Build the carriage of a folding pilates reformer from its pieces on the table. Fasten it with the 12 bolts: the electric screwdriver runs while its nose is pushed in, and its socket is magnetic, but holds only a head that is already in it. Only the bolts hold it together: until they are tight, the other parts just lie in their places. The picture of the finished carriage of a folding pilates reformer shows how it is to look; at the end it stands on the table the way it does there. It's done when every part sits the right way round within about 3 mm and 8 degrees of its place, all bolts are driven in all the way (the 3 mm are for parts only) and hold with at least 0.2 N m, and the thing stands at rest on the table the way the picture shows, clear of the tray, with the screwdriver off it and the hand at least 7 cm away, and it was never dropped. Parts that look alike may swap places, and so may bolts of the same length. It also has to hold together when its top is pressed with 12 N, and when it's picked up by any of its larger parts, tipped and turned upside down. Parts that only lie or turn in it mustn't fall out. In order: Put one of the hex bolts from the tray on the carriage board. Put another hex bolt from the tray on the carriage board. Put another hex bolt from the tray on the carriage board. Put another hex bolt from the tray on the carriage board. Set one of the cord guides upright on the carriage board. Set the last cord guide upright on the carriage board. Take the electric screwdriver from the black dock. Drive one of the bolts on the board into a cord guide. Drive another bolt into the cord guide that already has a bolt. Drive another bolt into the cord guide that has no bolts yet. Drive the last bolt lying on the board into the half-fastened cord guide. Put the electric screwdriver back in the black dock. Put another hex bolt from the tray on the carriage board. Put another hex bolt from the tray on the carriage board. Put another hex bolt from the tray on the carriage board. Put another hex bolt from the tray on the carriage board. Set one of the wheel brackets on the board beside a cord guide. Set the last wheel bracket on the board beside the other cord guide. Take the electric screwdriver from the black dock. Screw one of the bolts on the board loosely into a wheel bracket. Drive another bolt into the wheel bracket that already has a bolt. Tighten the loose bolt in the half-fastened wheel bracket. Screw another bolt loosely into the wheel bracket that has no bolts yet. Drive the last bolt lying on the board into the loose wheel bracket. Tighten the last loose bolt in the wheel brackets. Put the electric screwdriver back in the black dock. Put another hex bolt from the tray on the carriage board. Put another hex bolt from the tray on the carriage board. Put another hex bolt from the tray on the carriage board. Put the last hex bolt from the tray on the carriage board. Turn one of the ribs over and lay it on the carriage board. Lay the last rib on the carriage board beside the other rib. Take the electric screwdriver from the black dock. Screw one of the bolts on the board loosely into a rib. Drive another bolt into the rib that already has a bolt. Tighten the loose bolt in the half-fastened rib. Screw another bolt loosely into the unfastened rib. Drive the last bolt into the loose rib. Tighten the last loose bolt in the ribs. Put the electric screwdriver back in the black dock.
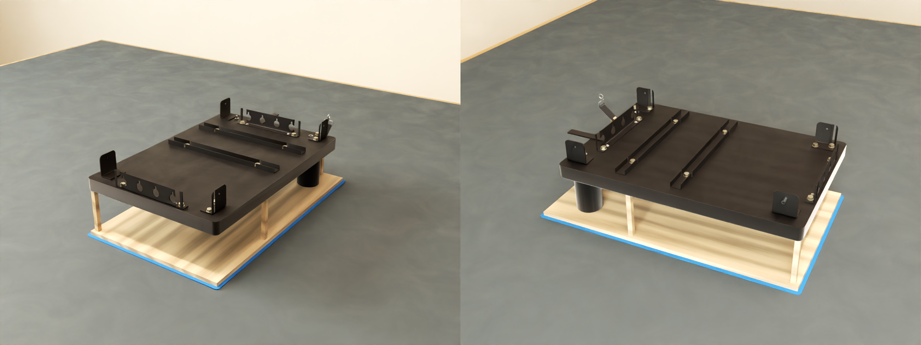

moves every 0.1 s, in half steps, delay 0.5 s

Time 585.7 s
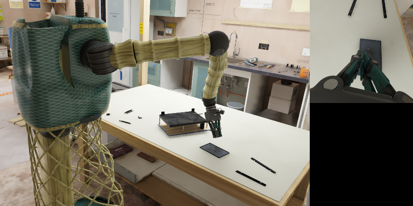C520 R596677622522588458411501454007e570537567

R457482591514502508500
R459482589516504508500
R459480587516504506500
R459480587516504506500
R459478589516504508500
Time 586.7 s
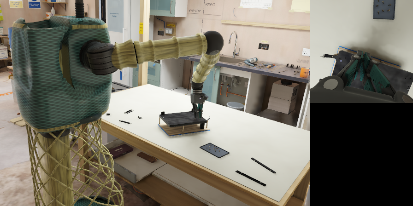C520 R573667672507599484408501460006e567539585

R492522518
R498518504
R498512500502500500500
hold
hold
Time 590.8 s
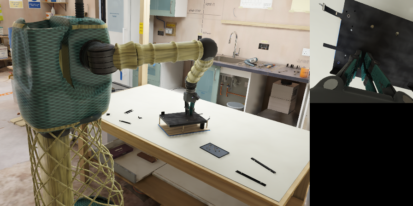C520 R564674695502600497407500463013e565549597

R500488498
R502482494
R504478492
R504478490
R504484492
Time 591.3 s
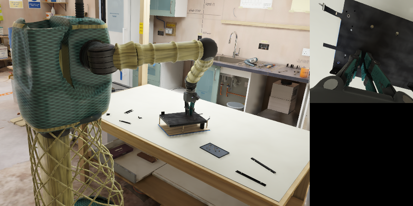C520 R564673695502600497407500463013e565548597

R502492496
hold
R500500500
hold
hold
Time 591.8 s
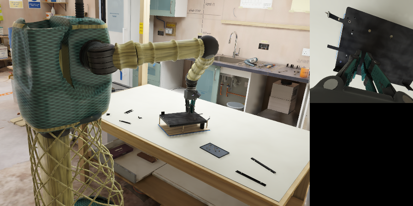C520 R565668693502600497407501463013e566545594

hold
hold
hold
hold
hold
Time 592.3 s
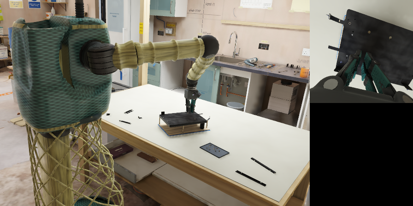C520 R565668693502600497407500463013e566545594

hold
hold
hold
hold
hold
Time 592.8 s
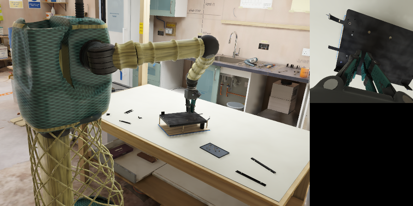C520 R565668693502600497407500463013e566545594

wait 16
R500498498500504500500
R502494492498510500500
R504488484496522500500
R506484478496534498500
R508480472494544498500
R512476466494552500500
R515478456492554500500
R519482444492552500500
R519490432494550502500
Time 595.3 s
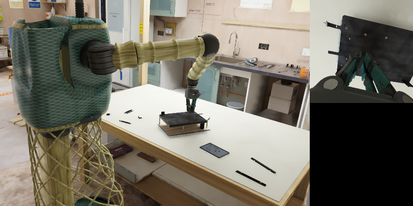C520 R566666689502600495402500479013e566542592

R523496418494548502500
R527498410494546502500
R531500408496548502500
R531502406496548504500
R531500404494546504500
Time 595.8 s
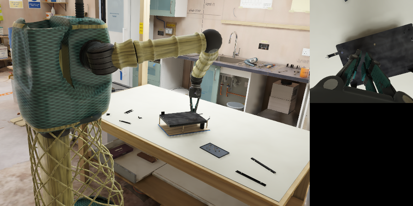C520 R570661675497599489404500528013e567536582

R529500404494546506500
R531498406494548508500
R529498406494548508500
R525500408494546508500
R521510414494546510500
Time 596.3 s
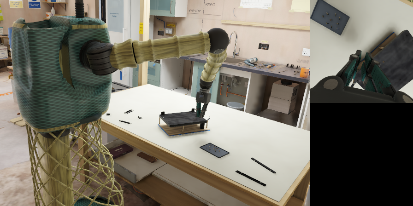C520 R578661649489599488426500568013e570533560

R519518426494546512500
R519534440496548514500
R515548454498550516500
R512558464498550516500
R510562472498546516500
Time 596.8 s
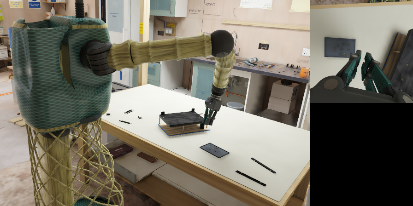C520 R585662623476597492464499593013e568535536

R506558476500540514500
R504550482500532510500
R504536488500520506500
R502522496500510504500
R500508500
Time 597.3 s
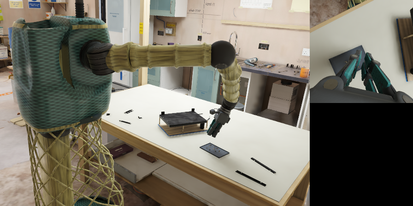C520 R589676610461592505510499599013e568546526

hold
hold
hold
hold
hold
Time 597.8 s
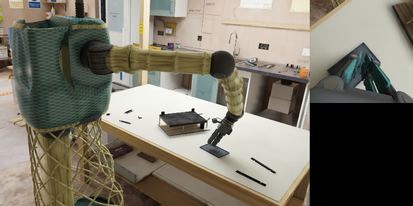C520 R590685607456589512527501596013e568553524

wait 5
R500502500500500502500
R502504500502502504500
R504506502504502510500
R504510502506502518500
R502516500506502520500
R504516500504502516500
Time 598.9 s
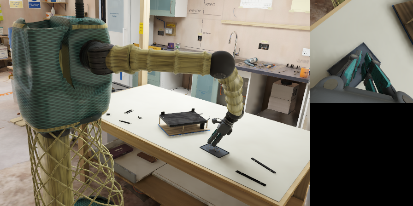C520 R590685607456589512527501596013e568553525

R502514500502502510500
R500510502
R498508500
R500504502
R500504500
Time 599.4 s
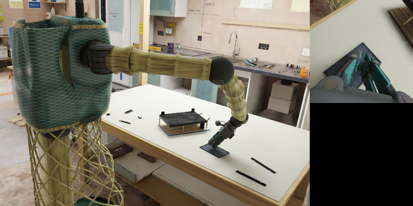C520 R592688607444581517529500596013e569562526

hold
R500504500500500500500
hold
hold
hold
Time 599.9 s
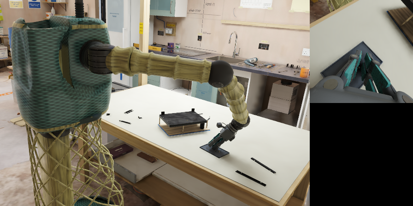C520 R592690607443580517529500596012e569564527

hold
hold
hold
R500502500
hold
R500502500500500500494
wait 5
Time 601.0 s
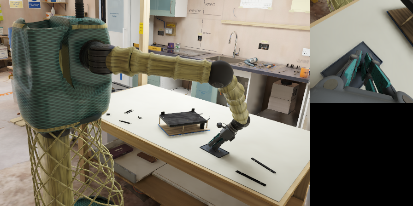C520 R592690607442580517529500596006e569564527

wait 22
R500498500
R500496500
R500486502
R498474502
R496468504500498498500
R494470508500494496500
R486472522500486492500
R476474538498478488500
R467476554498466480500
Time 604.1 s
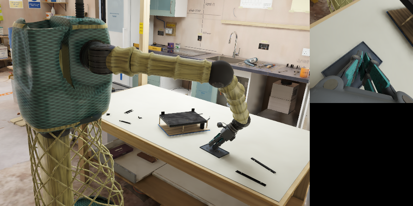C520 R592688607443580517529500596006e569562526

R457476569498458476500
R453478577500454474500
R453482577500450476500
R451482577502450478500
R451480577506450480500e501470572
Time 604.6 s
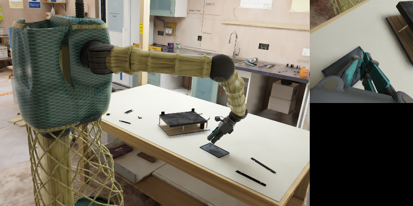C520 R589680614447585510516499599006e570554531

R451480577506450484500
R451480579506450486500
R451482581508450488500
R451480583510448490500
R451478583510448490500
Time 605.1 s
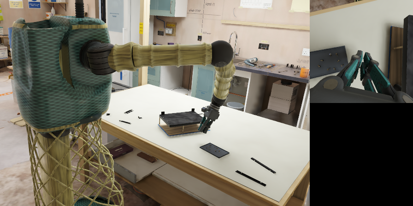C520 R576675634468594491470499595006e571543552

R449478583510448492500
R449480583510448494500
R449480583512448494500
R453484581514452494500
R459492571512458496500
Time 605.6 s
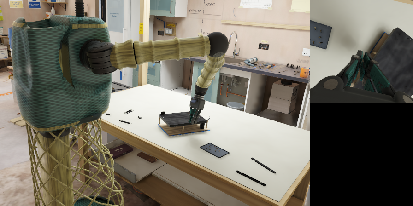C520 R563670657486598487428500570006e569537573

R469506552510466498500
R478518534506478498500
R488522516504490500500
R496518504
R500510498
